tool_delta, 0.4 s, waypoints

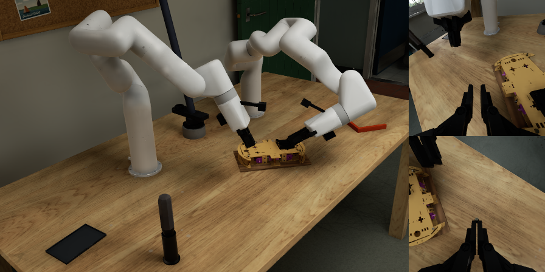R 107 636 1271, 42 89 -20, -23 -11 -97, 2. L 277 666 1325, -89 44 -9, 2 25 97, 13. Camera 815, -3 44 90, 100 6 0

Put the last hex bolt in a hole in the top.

R539442542497503474498 L500499510500500500500
